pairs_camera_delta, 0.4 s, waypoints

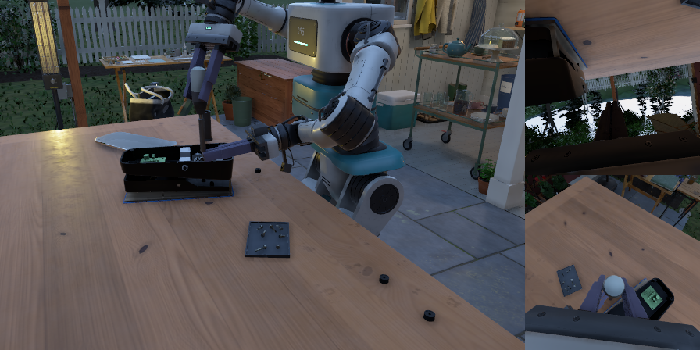R -154 -187 1027, -28 96 -4, -82 -21 54, 37. L -135 -48 1098, -94 25 -22, 31 37 -88, 2. Base. Camera 1282, 0 -92 -38

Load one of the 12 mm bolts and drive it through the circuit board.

R: position x=+0 y=+5 z=+3 rotation rx=+0.0 ry=-0.1 rz=+0.2 grip=-10 | L: position x=+0 y=+0 z=-1 rotation rx=-3.0 ry=-2.8 rz=+7.2 grip=-2 | base forward=+0 left=+0 turn_left=+0.0
